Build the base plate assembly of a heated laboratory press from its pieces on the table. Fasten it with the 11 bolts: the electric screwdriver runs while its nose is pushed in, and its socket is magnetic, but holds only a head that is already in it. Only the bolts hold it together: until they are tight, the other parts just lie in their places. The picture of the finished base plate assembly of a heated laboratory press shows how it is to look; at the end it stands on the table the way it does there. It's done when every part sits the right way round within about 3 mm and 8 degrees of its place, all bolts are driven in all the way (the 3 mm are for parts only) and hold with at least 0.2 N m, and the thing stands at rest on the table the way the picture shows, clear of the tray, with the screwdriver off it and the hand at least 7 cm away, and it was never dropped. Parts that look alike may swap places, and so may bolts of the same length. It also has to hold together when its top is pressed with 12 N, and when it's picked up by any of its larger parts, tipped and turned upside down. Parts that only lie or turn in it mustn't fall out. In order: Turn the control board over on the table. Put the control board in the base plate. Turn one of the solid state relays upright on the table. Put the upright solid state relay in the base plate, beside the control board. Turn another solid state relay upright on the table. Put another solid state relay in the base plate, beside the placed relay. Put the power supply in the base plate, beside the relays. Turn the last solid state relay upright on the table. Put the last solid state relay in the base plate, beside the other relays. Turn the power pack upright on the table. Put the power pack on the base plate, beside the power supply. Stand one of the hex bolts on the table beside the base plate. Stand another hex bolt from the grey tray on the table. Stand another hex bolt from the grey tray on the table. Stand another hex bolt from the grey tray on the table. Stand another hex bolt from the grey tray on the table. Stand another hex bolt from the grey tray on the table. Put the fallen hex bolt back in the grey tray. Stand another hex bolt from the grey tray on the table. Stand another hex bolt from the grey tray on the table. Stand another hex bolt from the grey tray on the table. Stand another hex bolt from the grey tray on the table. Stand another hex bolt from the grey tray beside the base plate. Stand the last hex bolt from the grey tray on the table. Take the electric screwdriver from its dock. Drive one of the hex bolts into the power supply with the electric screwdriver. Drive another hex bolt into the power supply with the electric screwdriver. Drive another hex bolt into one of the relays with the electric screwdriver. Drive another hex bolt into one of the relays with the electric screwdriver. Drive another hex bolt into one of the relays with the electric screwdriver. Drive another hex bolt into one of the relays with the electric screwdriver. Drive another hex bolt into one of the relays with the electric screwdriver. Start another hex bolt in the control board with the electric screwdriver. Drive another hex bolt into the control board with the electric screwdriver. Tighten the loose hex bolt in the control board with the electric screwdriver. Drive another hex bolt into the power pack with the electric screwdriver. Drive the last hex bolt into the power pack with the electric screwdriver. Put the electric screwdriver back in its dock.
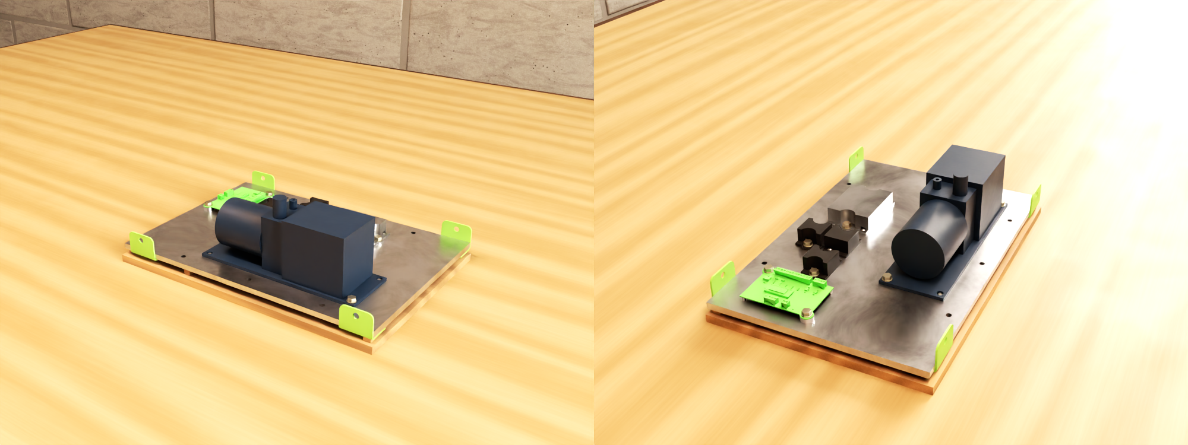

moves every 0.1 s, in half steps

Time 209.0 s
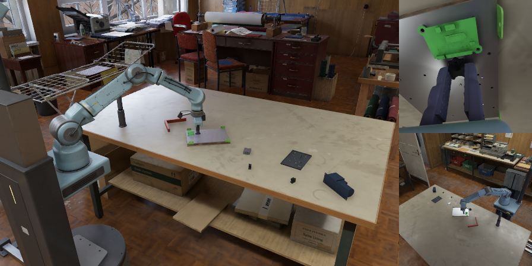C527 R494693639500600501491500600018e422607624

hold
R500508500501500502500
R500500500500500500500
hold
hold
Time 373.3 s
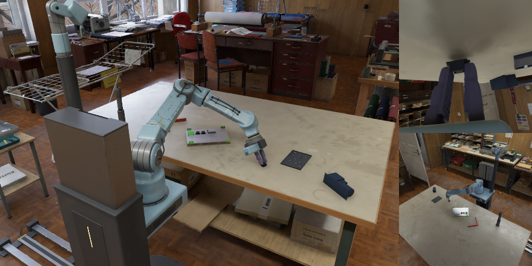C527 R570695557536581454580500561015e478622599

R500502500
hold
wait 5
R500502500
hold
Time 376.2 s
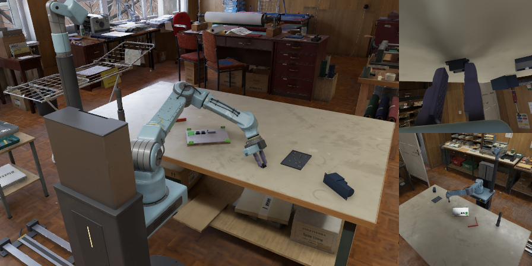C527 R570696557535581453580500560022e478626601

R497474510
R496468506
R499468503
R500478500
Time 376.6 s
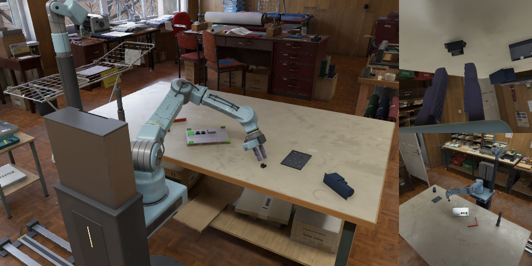C527 R569689558535581453580500560022e476622600

hold
hold
hold
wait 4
Re507474489
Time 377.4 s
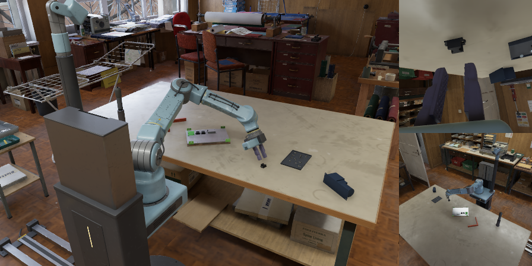C527 R569689558535581453580500560022e476622600

Re513450476
Re515448471
Re516452473
Re518454472
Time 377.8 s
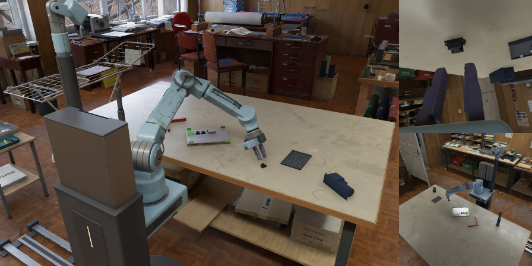C527 R569689558535581453580500560022e479611594

Re517460471
Re517462471
Re517464471
Re519466470
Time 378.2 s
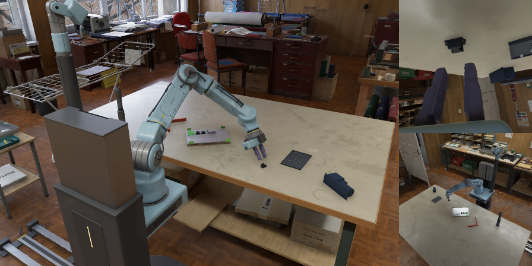C527 R569689558535581453580500560022e483603588

Re519470470
Re519470470
Re520472467
Re520474467
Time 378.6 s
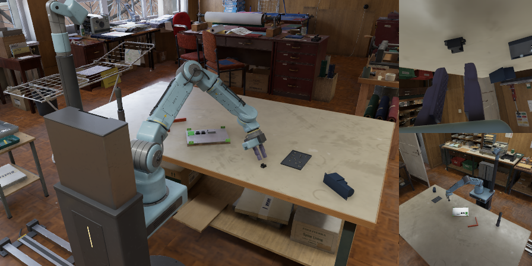C527 R569689558535581453580500560022e487597581

Re522476467
Re523476464
Re523478464
Re523480464
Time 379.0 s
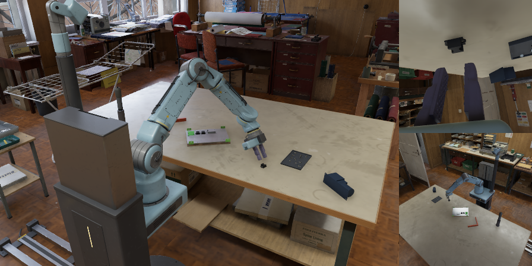C527 R569689558535581453580500560022e492592574

Re525482463
R500500500e519486470
hold
hold
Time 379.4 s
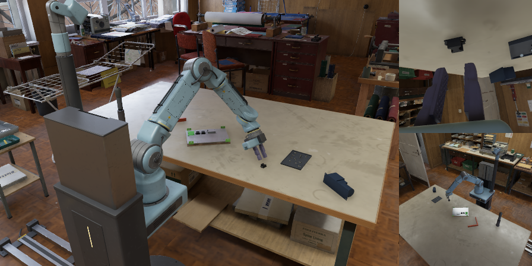C527 R569689558535581453580500560022e496589568

hold
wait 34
R500500500503500501500
R500498500505500502500
R500496500509500507500
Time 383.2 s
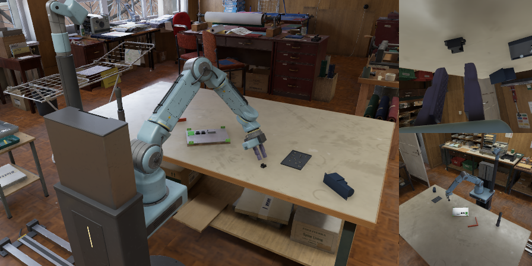C527 R569689558535582454580500560022e496588567

R502494499515500512500
R501494497521500516500
R499496498523500517500
R502500499526500518500
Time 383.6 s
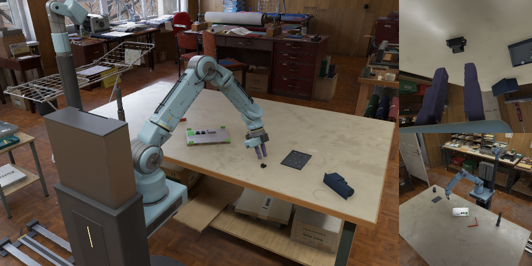C527 R569687558525591466580500560022e501584556

R502502499526500518500
R502500499525500521500
R500500500526498520500
R500502500526500518500
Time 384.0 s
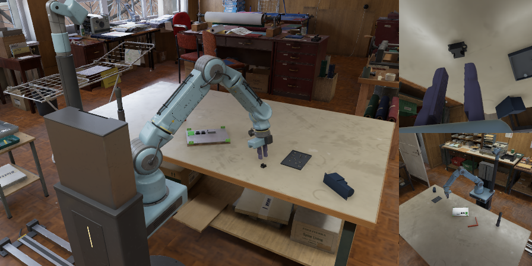C527 R569688558511598485580500560022e509582543

R500504500523500517500
R501506502518500515500
R502504499512500510500
R500502500508500506500
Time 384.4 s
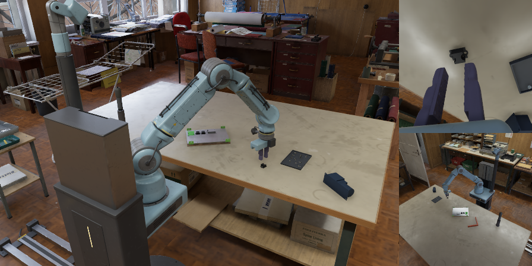C527 R570688558502600497580500560022e514583534

hold
hold
hold
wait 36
R500504500
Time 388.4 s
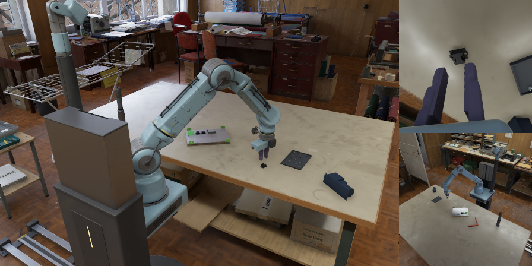C527 R570689558500600500580500560022e514583533

R500508500
R501514497
R502524495500498500500
R502530495
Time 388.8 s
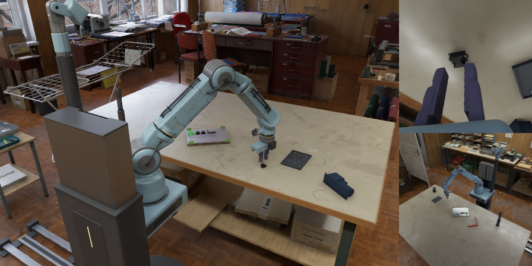C527 R570692558500600500580500561022e516585533

R503528497
R501524497
R502516499
R500508500
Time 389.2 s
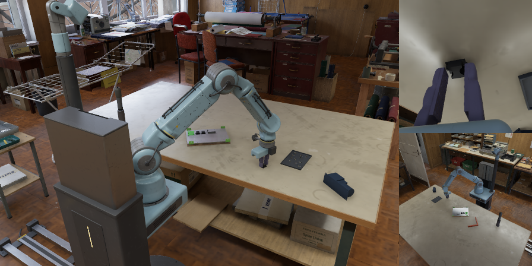C527 R570697557500600500579500561022e518588534

hold
hold
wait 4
R500500500498500501503
R500500500498500501503
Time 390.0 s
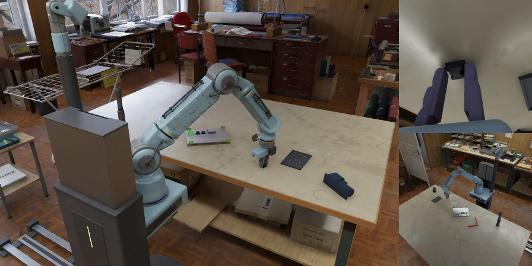C527 R570697557500600499579500561023e518588534

R497500499500500500495
hold
R497500499
R497500499500498500491
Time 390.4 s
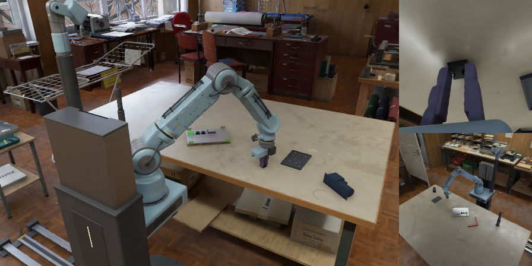C527 R570697557500600500579500561018e518588534

hold
R500500500500500500500
hold
hold
hold
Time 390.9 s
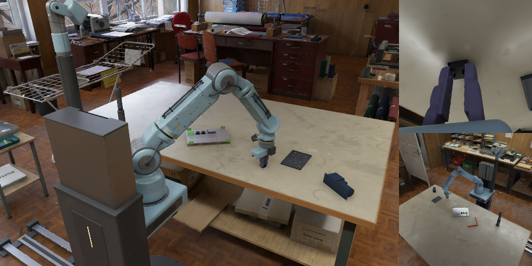C527 R570697557500600500579500561016e518588534

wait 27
R500494500
R497486503e495492493
R490472514500504500500
R480462526500506500500
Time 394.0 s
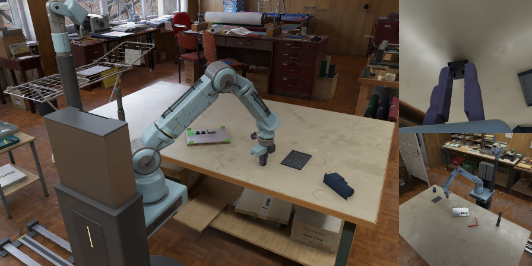C527 R569694558500600500580500560016e516586533

R464462547500508500500
R452470562500512500500
R447476570500514500500
R445482571500514500500
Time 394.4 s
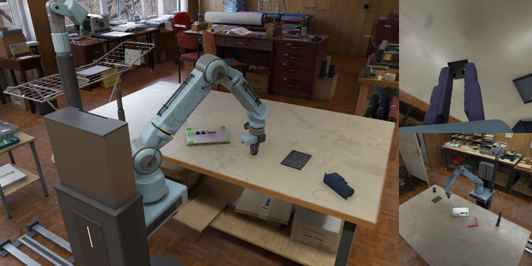C527 R559687571500600500585500553016e508580540

R443486573500514500500
R442490574500514500500
R443494571500512500500e469496537
R442494574501514502500
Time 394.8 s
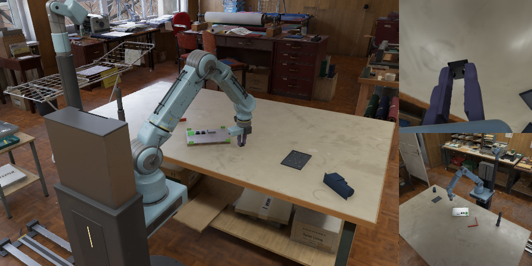C527 R547685587500600499590500544016e499578550

R442494574501514502500
R440496577500514500500
R442498574500514500500
R442500574500514500500
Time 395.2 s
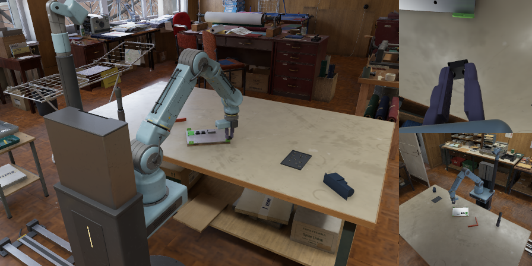C527 R534684603500600499594501534016e491579559

R445500573502514499500
R443504573502514499500e469512539
R440506575500514500500
R440506575500512500500
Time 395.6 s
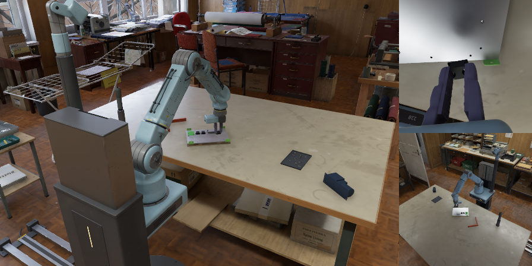C527 R521684620500600500597500523016e484581569

R445506573500512500500
R447510572500514500500
R448514569502514499500
R452516562502512499500
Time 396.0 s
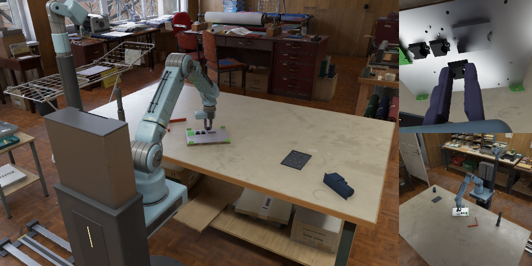C527 R509686636500600500599500513016e476587579

R466516546500508500500e485524529
R477516530500504500500
R490510512
hold
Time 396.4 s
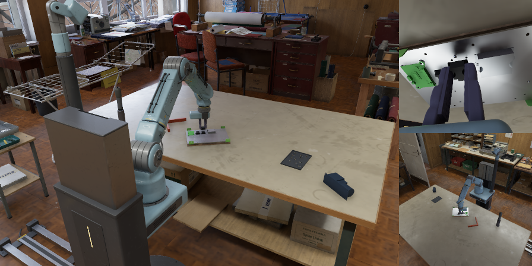C527 R503689643500600500600500509016e474591584

hold
hold
hold
R500500500500502500500
hold
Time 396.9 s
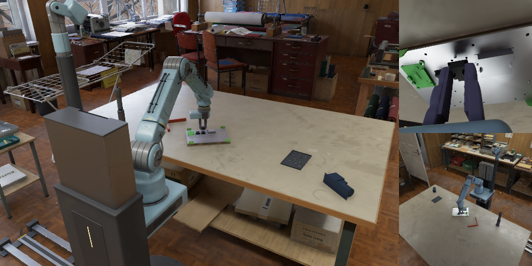C527 R503689643500600500600500509016e474591584

hold
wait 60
R500504500
R500508500
R500510500498500501500
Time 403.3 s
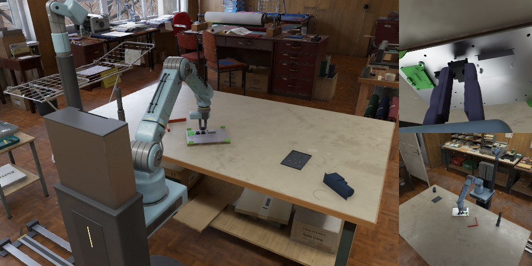C527 R503690643500600500600500508016e474591584

R497510499
R497510499
R500508500
R500508500
